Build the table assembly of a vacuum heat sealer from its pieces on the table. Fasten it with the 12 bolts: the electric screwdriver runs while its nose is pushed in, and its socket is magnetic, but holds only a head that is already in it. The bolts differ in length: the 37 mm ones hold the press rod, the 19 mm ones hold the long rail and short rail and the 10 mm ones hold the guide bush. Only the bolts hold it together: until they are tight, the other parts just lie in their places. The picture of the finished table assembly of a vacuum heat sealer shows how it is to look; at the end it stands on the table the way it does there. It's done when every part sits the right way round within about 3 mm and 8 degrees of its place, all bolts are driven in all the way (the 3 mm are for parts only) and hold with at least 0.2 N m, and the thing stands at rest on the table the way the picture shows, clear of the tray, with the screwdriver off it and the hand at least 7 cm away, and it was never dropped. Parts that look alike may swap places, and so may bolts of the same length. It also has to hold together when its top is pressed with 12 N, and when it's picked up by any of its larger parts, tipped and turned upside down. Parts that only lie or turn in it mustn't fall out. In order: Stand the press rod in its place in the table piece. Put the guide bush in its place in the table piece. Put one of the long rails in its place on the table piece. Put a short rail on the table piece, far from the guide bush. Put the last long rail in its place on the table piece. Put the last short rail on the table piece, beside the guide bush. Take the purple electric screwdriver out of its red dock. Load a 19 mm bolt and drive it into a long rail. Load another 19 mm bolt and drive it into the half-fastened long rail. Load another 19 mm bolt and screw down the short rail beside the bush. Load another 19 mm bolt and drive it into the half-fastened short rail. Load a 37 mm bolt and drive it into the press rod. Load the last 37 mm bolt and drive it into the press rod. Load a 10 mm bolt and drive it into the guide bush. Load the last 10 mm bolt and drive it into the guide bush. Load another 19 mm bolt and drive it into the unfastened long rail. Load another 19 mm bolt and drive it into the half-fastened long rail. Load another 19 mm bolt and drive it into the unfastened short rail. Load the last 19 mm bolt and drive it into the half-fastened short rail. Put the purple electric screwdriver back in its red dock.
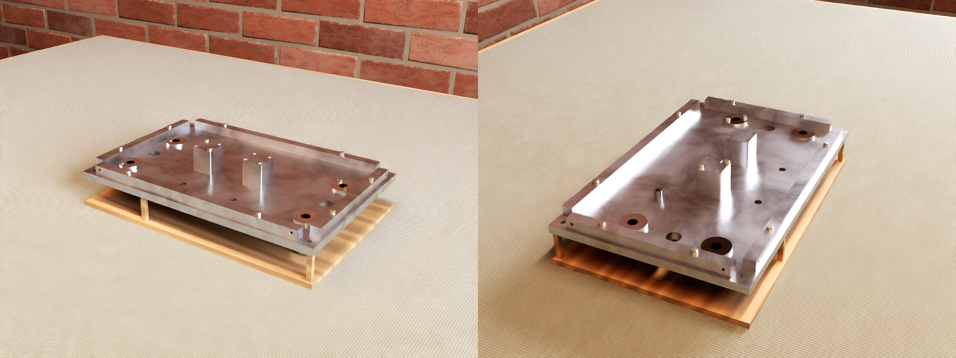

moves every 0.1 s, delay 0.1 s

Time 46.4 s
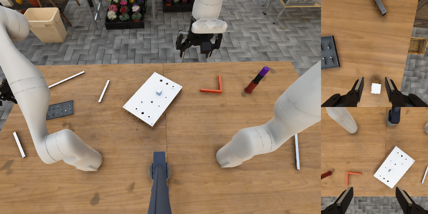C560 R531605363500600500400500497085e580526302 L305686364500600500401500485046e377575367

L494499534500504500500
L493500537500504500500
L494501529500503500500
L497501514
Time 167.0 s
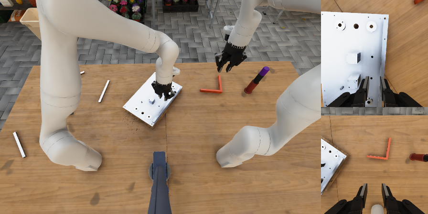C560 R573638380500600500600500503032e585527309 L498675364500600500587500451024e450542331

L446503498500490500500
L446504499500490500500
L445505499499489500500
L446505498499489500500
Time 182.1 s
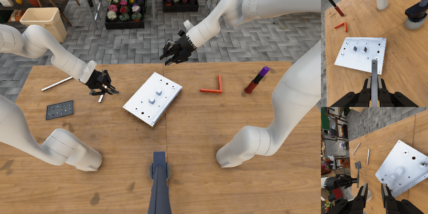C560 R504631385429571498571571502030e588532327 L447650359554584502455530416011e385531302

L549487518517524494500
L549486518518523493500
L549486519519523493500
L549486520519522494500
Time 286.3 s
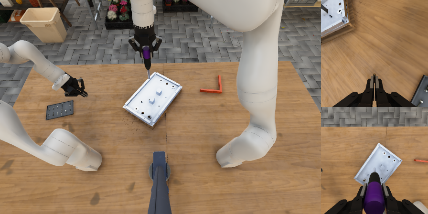C560 R484623385500600500600500503031e544541334 L399682375548588497437533430002e342563319

L551491510490488480500
L552490508489488479500
L552489507488489480500
L551490507487490480500
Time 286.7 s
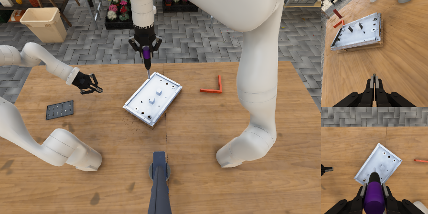C560 R484623385500600500600500503031e544541334 L420678378571570496460535415002e335576327

L552490508487491480500
L550490508486491481500
L551490507486492481500
L552490507485493481500
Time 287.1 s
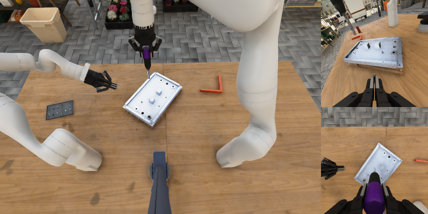C560 R484623385500600500600500503031e544541334 L442674382588548494480525405002e331594337

L552490506485494481500
L550490508485495482500e503554528
L547492507487496484500
L544494505490497488500
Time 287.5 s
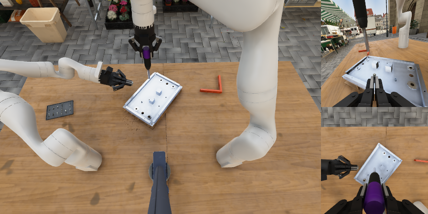C560 R484623385500600500600500503031e544541334 L463670385597522494492508401002e332616349

L538497502493498492500
L531499500
L523500499499499498500
L515499499
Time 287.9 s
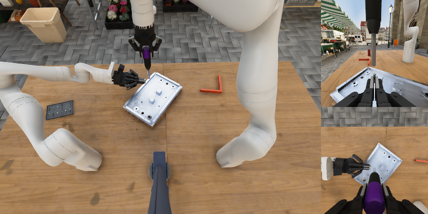C560 R484623385500600500600500503031e544542334 L478669386599511494494500400002e337626357

L508499500
hold
hold
hold
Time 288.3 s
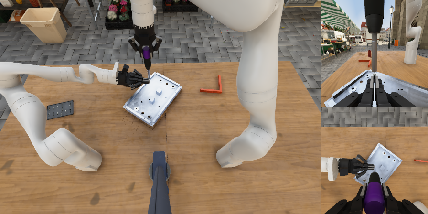C560 R484623385500600500600500503031e544542334 L481669386599511495495500400002e338627358

hold
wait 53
L500503500
L500506500
hold
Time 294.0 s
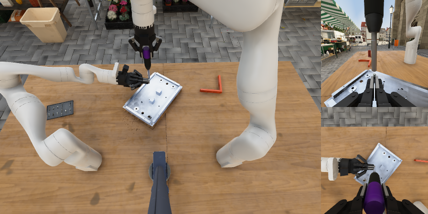C560 R484623385500600500600500503031e544541334 L481670386599511495495500400002e338628358

L501502500
hold
L500500500
hold
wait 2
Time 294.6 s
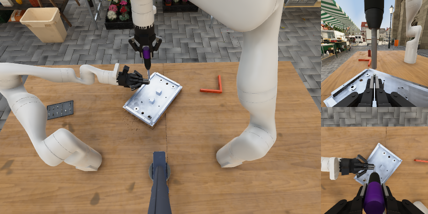C560 R484623385500600500600500503031e544542334 L481670386599511495495500400002e338629358

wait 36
L500498500
L500495500
L500493500
L500492500
L500493500
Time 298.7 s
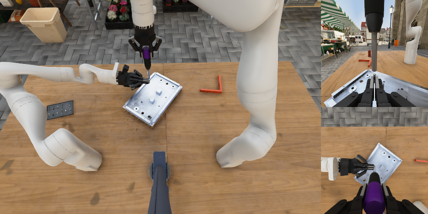C560 R484623385500600500600500503031e544542334 L481668386599511495495500400002e338627358

L500494501
L499494501
R500499500 L500493500
L500492500
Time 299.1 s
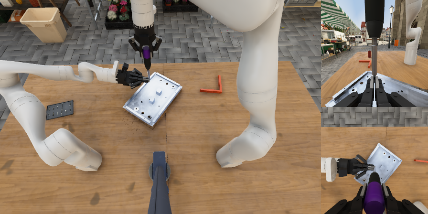C560 R484622385500600500600500503031e544541334 L481666386599511495495500400002e337624357

L500492499
L500495499
L501501500
L501503500
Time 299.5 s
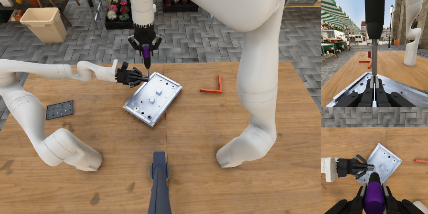C560 R484622385500600500600500503031e544541334 L481665386599512495495500400002e337624357

L501502500
L500500500
hold
hold
hold
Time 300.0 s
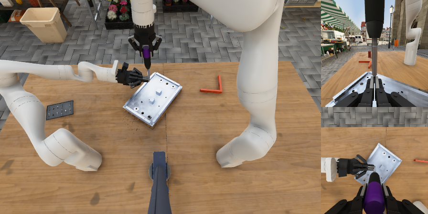C560 R484622385500600500600500503031e544541334 L481666386599511495495500400002e338625357

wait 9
L500500500
L500504500e502500502
L500507500
L499506501
L499503501
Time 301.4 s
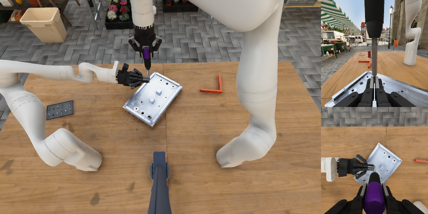C560 R484623385500600500600500503031e544542334 L481667386599511495495500400002e338626358

hold
hold
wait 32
L501499499
L501497499
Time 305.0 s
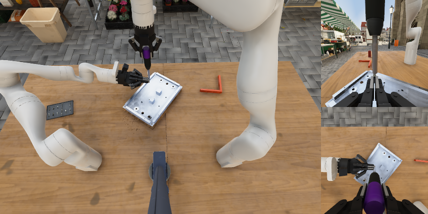C560 R484623385500600500600500503031e544542334 L481667386599511495495500400002e338625358

L501496499
L500495500
L499494500
L499493500
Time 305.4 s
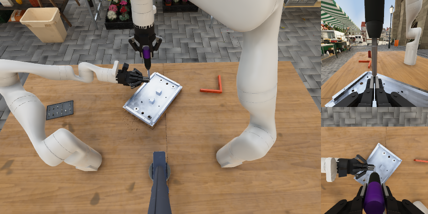C560 R484623385500600500600500503031e544542334 L481666386599511495495500400002e338624358

L500492500
L500493500
L500499499
L501503499
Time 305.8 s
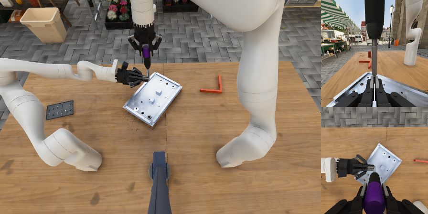C560 R484622385499600500600500503031e544541334 L481665386599512495495500400002e338622358

hold
hold
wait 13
L500500500
L500504500
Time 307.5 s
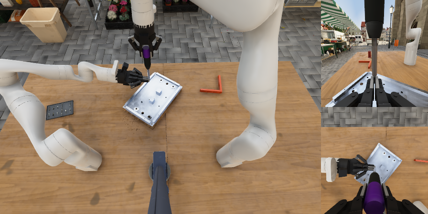C560 R484622385500600500600500503031e544541334 L481665386599511495495500400002e338624358

L500508500
hold
hold
hold
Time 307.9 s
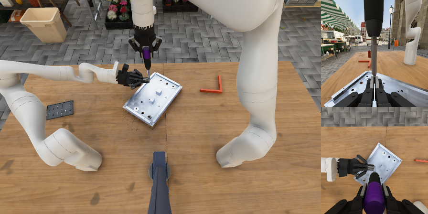C560 R484623385500600500600500503031e544542334 L481667386599510495495500400002e338626358

hold
hold
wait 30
L500499501
L499497501
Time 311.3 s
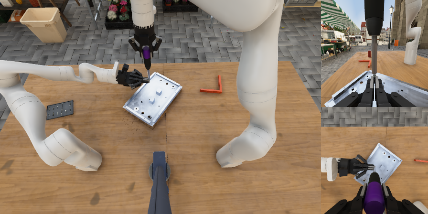C560 R484623385500600500600500503031e544542334 L481668386599511495495500400002e338626358

L499496501
L500495500
L500494500
L500492499
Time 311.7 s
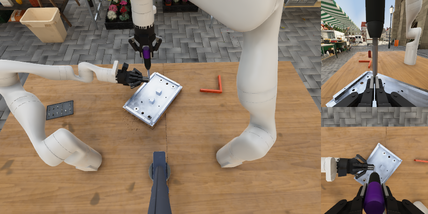C560 R484623385500600500600500503031e544541334 L481666386599511495495500400002e338624358

L500491499
hold
L501499499
L501503499
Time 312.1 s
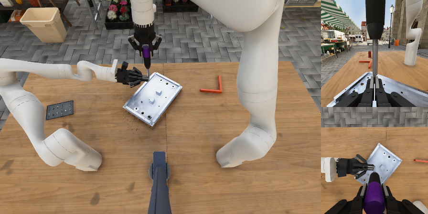C560 R484621385499600500600501503031e544541334 L481664386599512495495500400002e338623357

hold
L499501501
hold
hold
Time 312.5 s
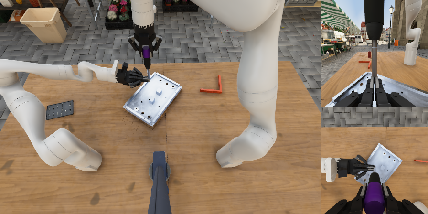C560 R484623385499600500600501503031e544541334 L481665386599511495495500400001e338624358

hold
hold
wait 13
L499500500500500500514
L499500500500500500509
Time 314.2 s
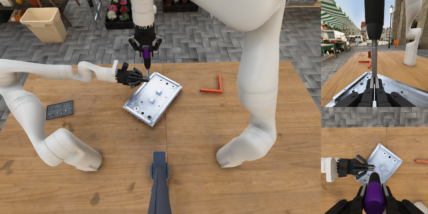C560 R484623385499600501600501503031e544541334 L481665386599511495495500400004e338624358

hold
hold
hold
hold
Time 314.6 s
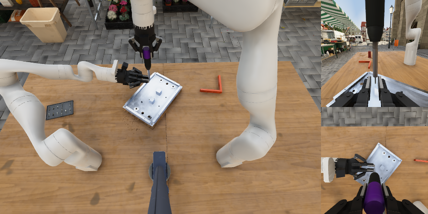C560 R484623385500600500600500503031e544542334 L481665386599511495495500400015e338624357

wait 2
L497500500
L489500500
L479500501499500501500
R499499500 L468501500496500503500
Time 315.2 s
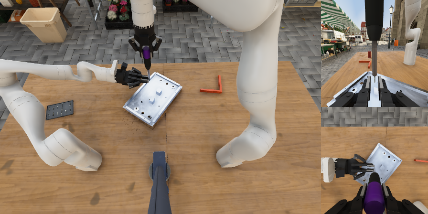C560 R484623385500600500600500503031e544542334 L478665386599511495495500400015e336622355

R497500499 L461502497492499507494
R491503494 L455506493487497512500
R483507489 L453507488483496516500
R473511483 L451509486479494519500
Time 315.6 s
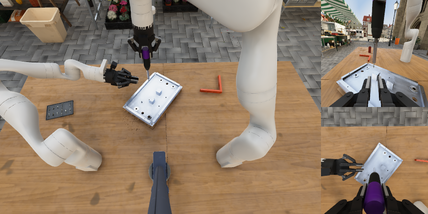C560 R481624384500600500600500503031e542542334 L461667384597523496499485401008e332602344

R465515480 L451510485477492521500
R461518477 L450511485477490521500
R462518478 L451511485478489522500
R469519482 L451511485479487522500e539438483
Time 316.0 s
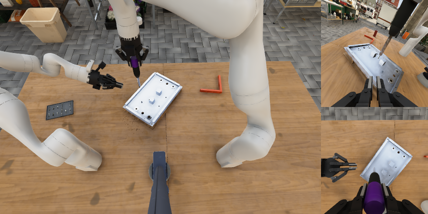C560 R467631375500600500600500503031e532547333 L440671377587548496520457412008e341573334

R477519487499500501500 L452511484480485522500
R487518492 L450511484481483522500
R493515496 L449511485482482522500
R497510498 L449512485483481522500
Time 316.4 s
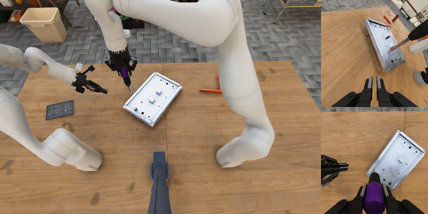C560 R458639370500600499600500503031e527550333 L419676371569572497554446436008e357553327

R498507500 L450512485485480522500
L449511486487479522500
L448509485488478522500
L448508484490476522500
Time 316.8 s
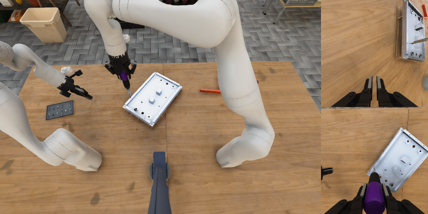C560 R458642370500600499600500503031e526550333 L397680364546589498584456468008e371543324

L449508485492476522500
L451509485494476521500
L453511487496477520500
L459513488497479518500
